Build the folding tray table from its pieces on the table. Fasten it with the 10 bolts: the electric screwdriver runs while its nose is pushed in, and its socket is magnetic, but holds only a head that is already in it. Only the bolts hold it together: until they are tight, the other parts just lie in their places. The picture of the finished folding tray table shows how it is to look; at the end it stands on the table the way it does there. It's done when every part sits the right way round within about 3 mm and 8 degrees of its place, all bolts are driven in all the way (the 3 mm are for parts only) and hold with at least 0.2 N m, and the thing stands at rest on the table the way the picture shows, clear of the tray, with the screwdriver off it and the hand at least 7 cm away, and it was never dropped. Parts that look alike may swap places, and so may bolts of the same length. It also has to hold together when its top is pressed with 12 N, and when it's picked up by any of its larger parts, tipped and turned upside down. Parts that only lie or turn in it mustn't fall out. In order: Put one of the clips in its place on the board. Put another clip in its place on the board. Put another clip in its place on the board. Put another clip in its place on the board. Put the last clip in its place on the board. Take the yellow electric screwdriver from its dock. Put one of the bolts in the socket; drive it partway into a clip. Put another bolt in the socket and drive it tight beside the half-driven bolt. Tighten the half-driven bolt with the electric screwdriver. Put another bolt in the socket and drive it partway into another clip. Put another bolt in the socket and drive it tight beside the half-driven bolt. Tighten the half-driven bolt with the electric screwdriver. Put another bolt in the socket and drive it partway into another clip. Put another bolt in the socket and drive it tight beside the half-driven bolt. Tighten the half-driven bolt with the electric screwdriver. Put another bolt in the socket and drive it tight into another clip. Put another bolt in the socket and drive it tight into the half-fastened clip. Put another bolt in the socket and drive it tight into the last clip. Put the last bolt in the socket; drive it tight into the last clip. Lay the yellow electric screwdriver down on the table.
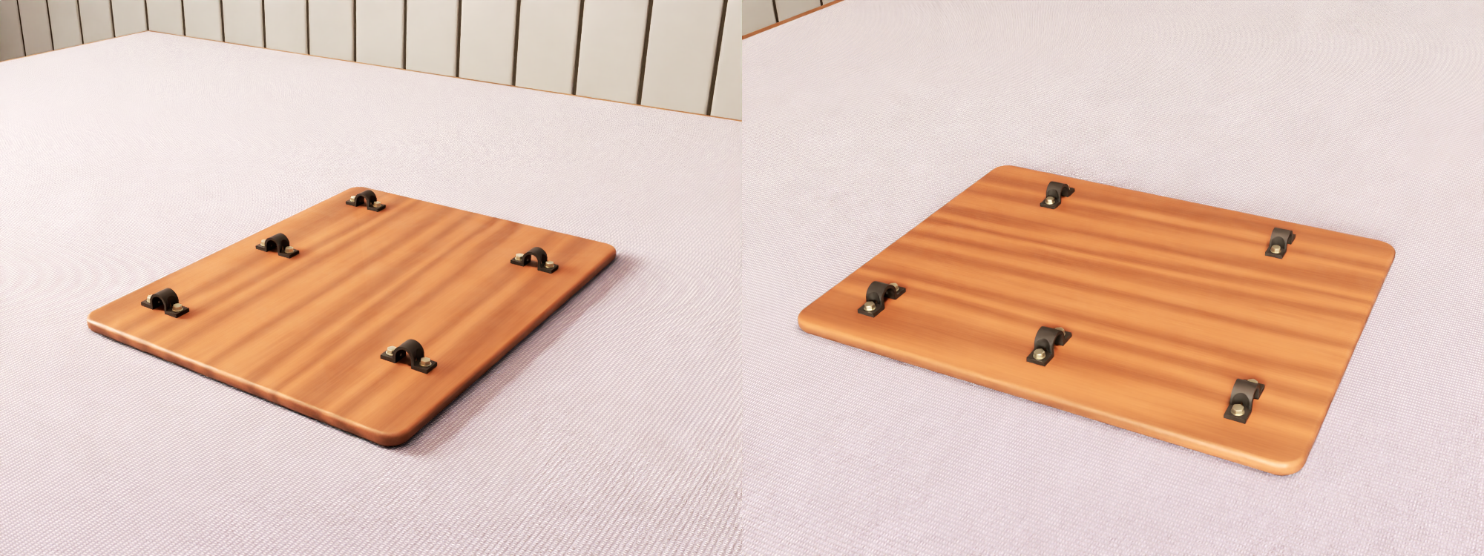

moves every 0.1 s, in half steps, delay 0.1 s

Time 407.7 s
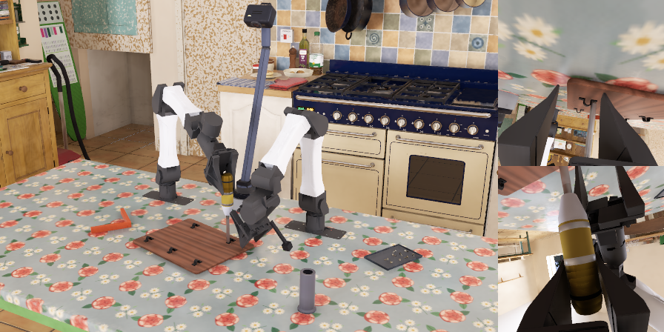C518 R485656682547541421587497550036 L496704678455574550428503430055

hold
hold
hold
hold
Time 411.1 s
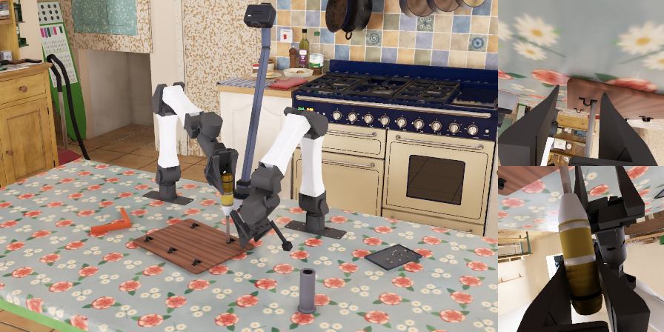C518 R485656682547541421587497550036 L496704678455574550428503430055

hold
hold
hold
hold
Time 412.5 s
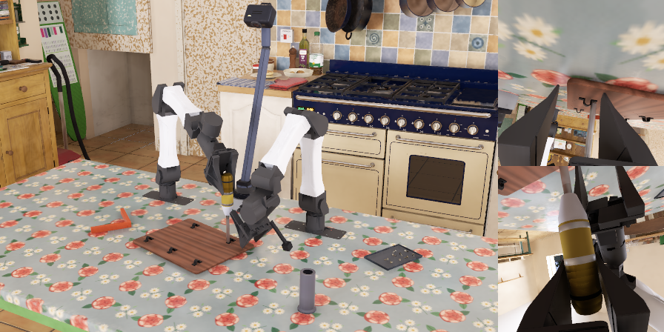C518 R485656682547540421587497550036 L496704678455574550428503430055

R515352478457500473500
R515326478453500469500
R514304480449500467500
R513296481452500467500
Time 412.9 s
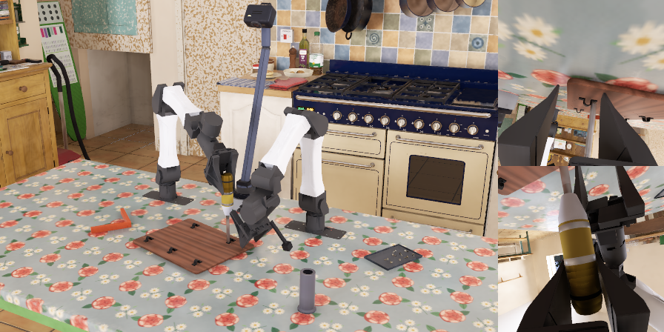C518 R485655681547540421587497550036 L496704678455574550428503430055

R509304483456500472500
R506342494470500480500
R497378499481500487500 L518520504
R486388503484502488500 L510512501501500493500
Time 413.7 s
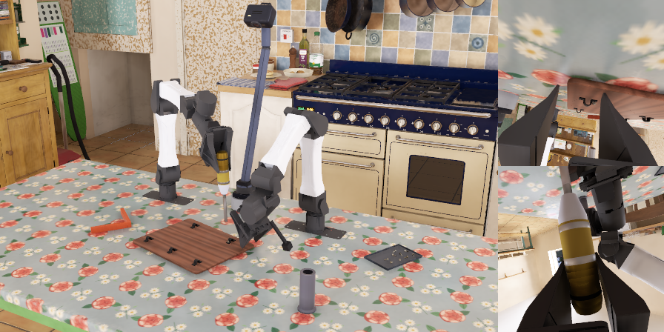C518 R478636682545534418588494546036 L496703679455574550428504431055

R431382512464510472500 L501450490495498498500
R442394512466508476500 L507444484494492497500
R455408509468506479500 L517448472496482493496
R472420504470502483500 L536464454503468485500
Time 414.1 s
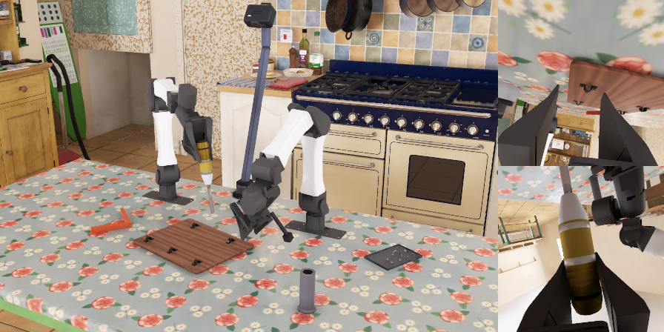C518 R466630684542527413591490541036 L496696677455575548431504428054

R487426501471500484500 L554480433505452476497
R497424499 L570492424507440471500
L580498425508434470496
L586500433509432472500
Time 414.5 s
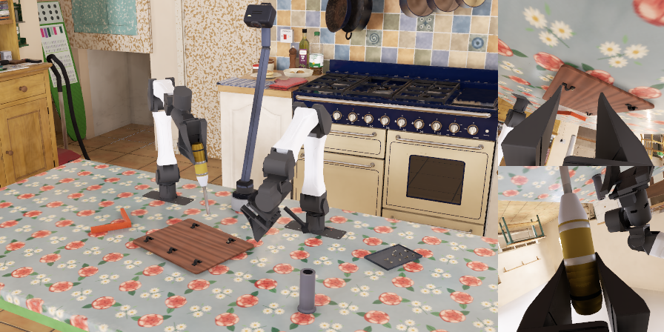C518 R463632684541526413591489540036 L507692664452581534459514410044

L591498437509432474496
L593500441509430474500
L595502444510430476497
L598504454508428477500
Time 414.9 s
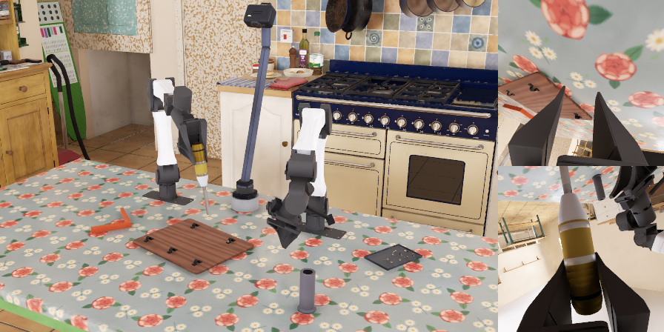C518 R463632684541526413591489540036 L524692653454587517507522403037

L603502458509428479496
L602502465509428479500
L605502471507426480496
L606504479508426482500
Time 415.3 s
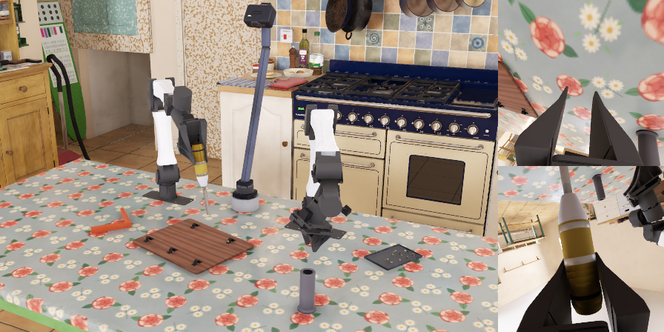C518 R463632684541526413591489540036 L543693646463593502554524420029

L608506485508426482497
L610508491508426482500
L607506499509424483496
L605508507507424484500
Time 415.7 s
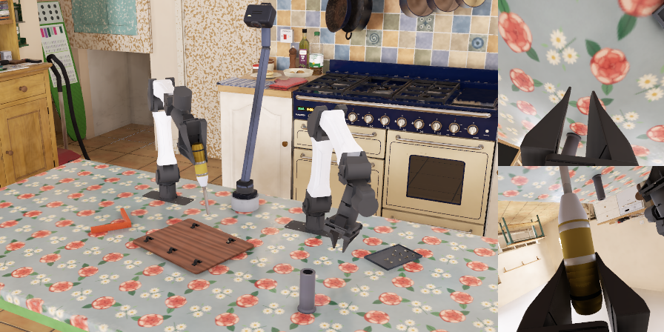C518 R463632684541526413591489540036 L564694646475597493588520458022

L606508513507424484497
L605508519507424484500
L606508525507422484496
L603508532506424485500
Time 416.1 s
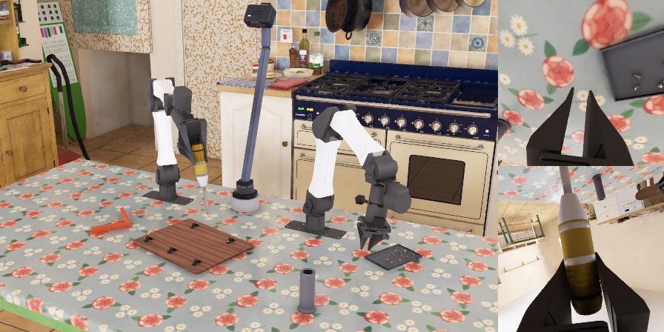C518 R463632684541526413591489540036 L585695650491599489598511515015

L606508537506422485497
L595510538506428485500
L584516540506436485500
L555528533504454491500
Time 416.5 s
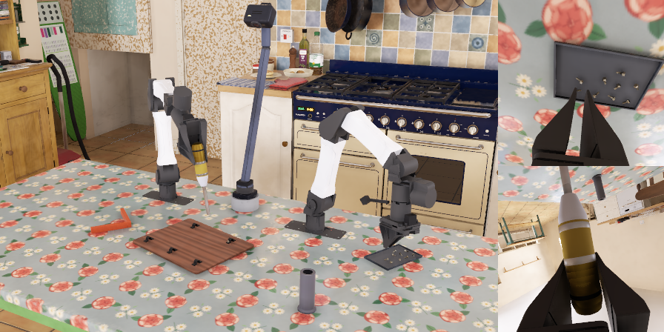C518 R463632684541526413591489540036 L601697658503600491584503555012

L530544524505472497500
L510548517505486502500
L503540510
L504524507
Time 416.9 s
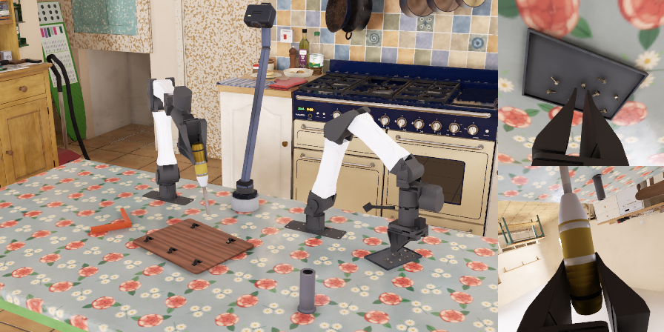C518 R463632684541526413591489540036 L606703661506600494574500568012

L503516505
hold
hold
hold
L503510505
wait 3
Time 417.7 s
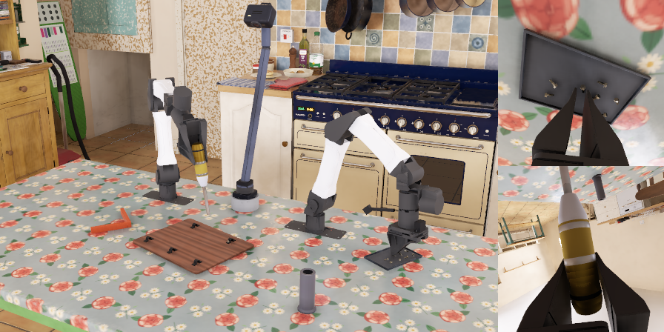C518 R463632684541526413591489540036 L606704661506600493573500568012

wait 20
L504506503502498499500
L507504501501498497500
L509502500499498498500
hold
L504508500502500499500
L501514502504500503500
L502516503505500504500
L501516502
L501512502504500503500
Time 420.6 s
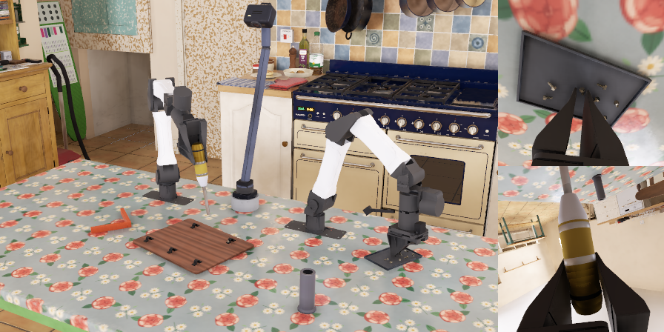C518 R463632684541526413591489540036 L606705661504600495573500568012

L502512503
L501512502
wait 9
L501512502504500503497
hold
L501512502502500503497
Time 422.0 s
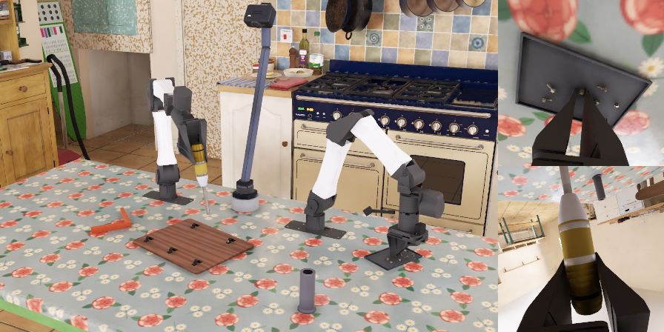C518 R463632684541526413591489540036 L606706662504600496574500568009

hold
hold
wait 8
L498500497498500501500
L501484493497500499500
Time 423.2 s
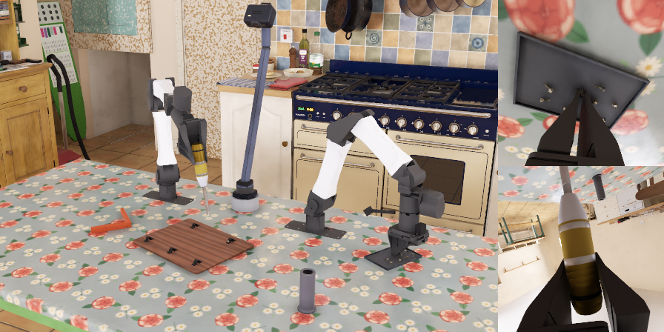C518 R463632684541526413591489540036 L606706662504600496574500568006

L492480493497500499500
L480484493497502499500
L480496493497502499500
L484510495
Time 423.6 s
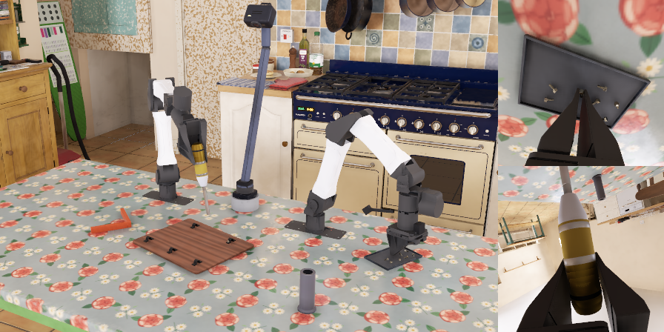C518 R463632684541526413591489540036 L604704661504600496574499567006

L491514496498500501500
L494512497
L495510496500500500500
hold
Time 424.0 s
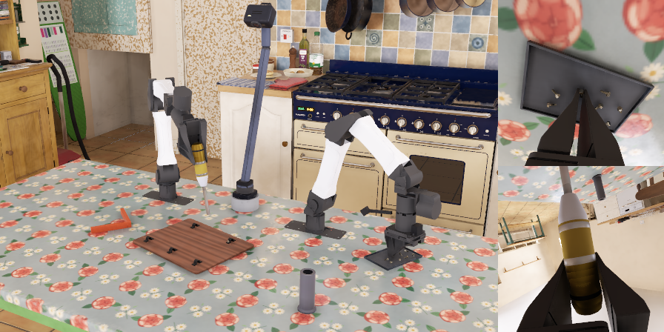C518 R463632684541526413591489540036 L603706661504600497574500567006

hold
L495510496
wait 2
L498502497
L503492496498500497508
L503492496
L505492497
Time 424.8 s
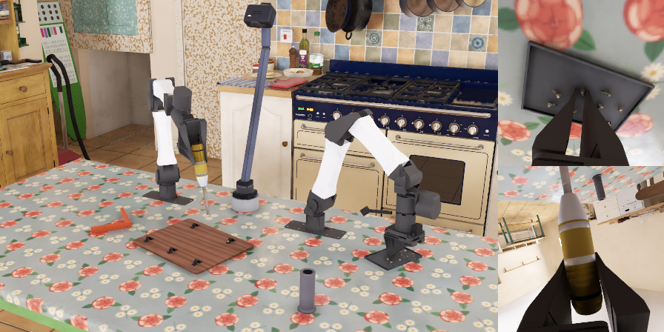C518 R463632684541526413591489540036 L603705661504600497575499567014

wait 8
L505490497
L505484497
L507478496
L507474496
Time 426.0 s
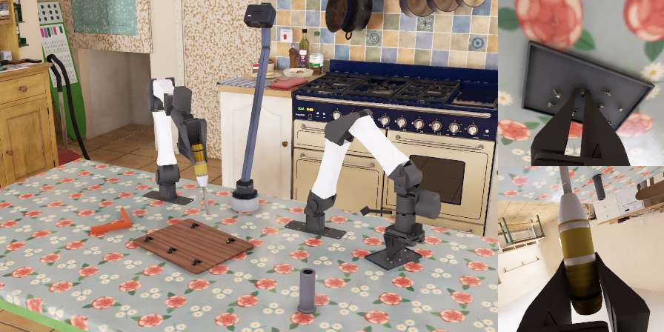C518 R463632684541526413591489540036 L603705661504600497575499567014

L509474495496494493503
L512480498492476491500
L516488496490462487497
L519496496488458484500
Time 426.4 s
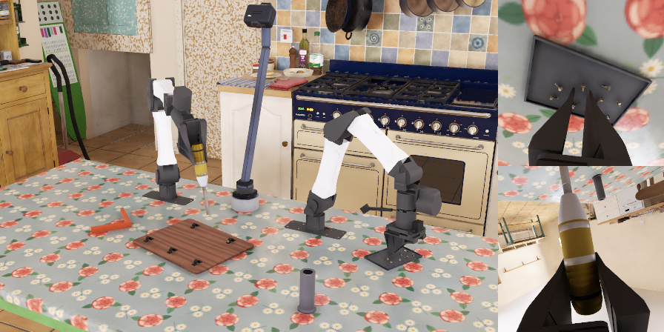C518 R463632684541526413591489540036 L604703661506600495571499571017

L513500499490464487497
L508500502493478492500
hold
hold
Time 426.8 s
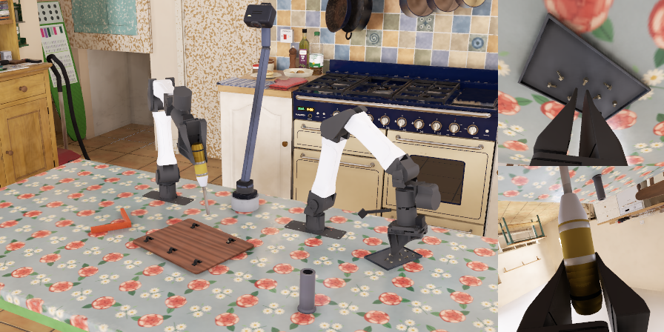C518 R463632684541526413591489540036 L606703660514599492553500585011

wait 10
L507496501499502494500
L508498498500506496500
L509498500500508496500
L509500500501508497500
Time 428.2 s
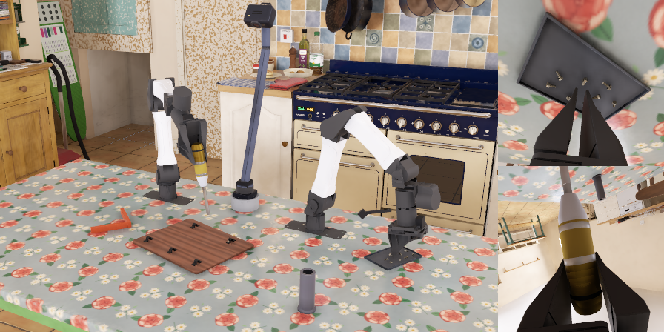C518 R463632684541526413591489540036 L606703660514599491556500583011

L505508502503506501500
L500516504505502504500
L497520504505500504500
L499516503505502504500
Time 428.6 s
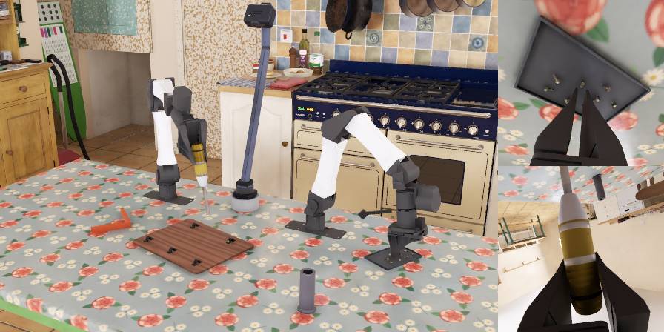C518 R463632684541526413591489540036 L606705660512599493557499582011

L498516501
L498514501504500503500
L499512503504500503500
hold
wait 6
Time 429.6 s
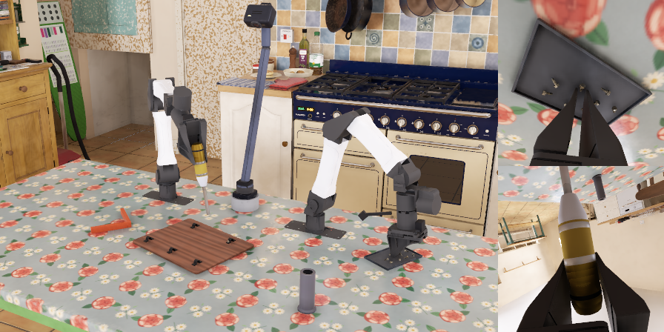C518 R463632684541526413591489540036 L605706660511599494558499582011

hold
hold
L499512503504500503489
hold
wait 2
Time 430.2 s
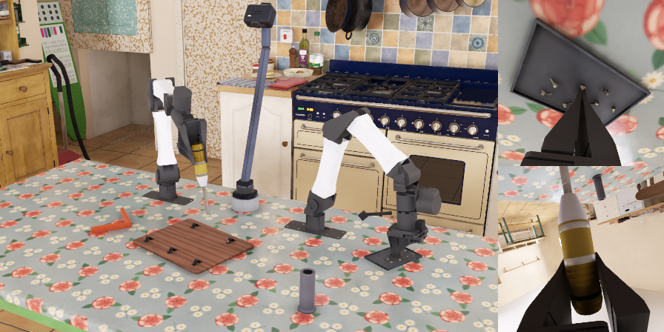C518 R463632684541526413591489540036 L606706661511599494557498582001

hold
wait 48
L499506498501500502500
R503408498 L501484497500500500500
R505406497 L502460495497500499500
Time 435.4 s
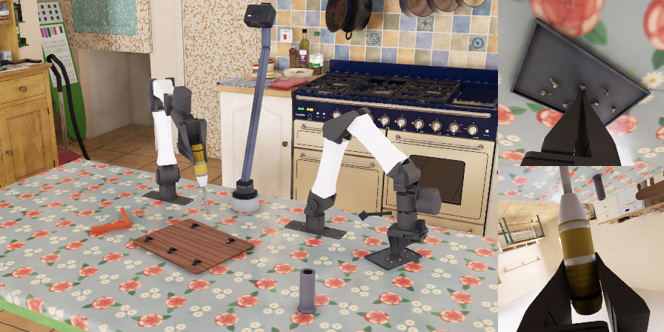C518 R463632684541526413591489540036 L606705661511599494558498582001

R503402498469498485500 L497438486495500498500
R503400498 L486430476491500500500
R506396499 L464438456490502506500
R503394498466500485500 L437456441489504513500
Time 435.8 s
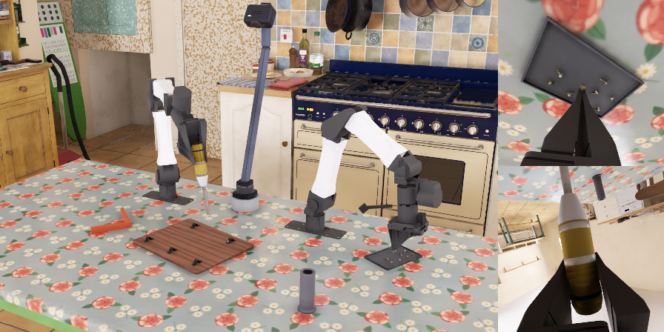C518 R464632685541526413591489540036 L604698659510599494558499582001

R503390498 L413478435488506520500
R503390498466500485500 L396492434491506526500
L388498439495506528500
R503392498 L384502449498506529500
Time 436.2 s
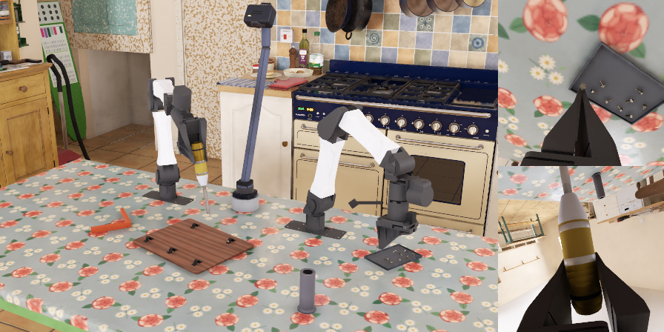C518 R464631684541525413591489540036 L589694648498599487560511579001

R504390500 L380506458501504530500
L373508466503504530500
L372508476505506529500
L374508484507506528500
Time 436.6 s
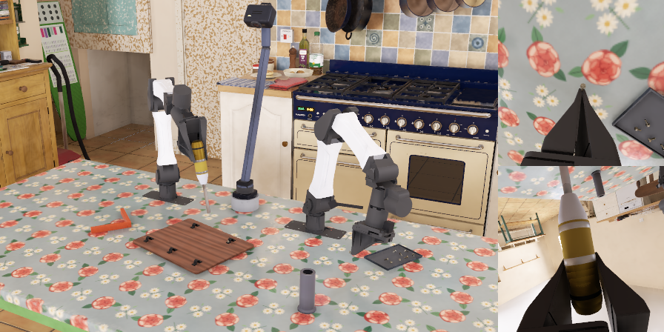C518 R464630684542524412591489540036 L567694638480597485560524577001

L375508490509506527500
L375508499512504525500
L372508506515504526500
L374508513516506525500
